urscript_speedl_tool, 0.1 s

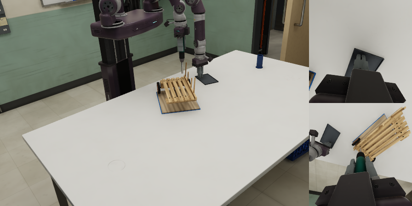R 115 516 1613, 3 100 -1, -40 1 -92, 31. L 243 777 1814, 1 100 1, 88 -1 48, 2. Base. Camera 794, -4 47 88, 100 8 0

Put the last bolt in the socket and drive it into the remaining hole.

speedl(in_tool([-0.078, 0.030, -0.018, 0.22, 0.14, -0.17]), a=5) # right
rq_move(199) # right
speedl(in_tool([0.003, -0.014, -0.060, 0.12, -0.06, 0.17]), a=5) # left
rq_move(245) # left
set_base([0.000, 0.000, 0.00])
